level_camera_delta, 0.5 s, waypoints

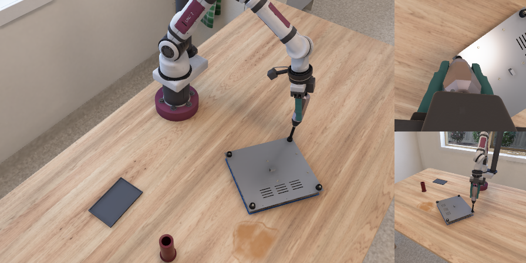R 339 809 744, 22 97 -10, -40 0 -92, 33. Camera 986, 1 77 63, 100 -1 0

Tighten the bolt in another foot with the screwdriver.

R500505500500500500467
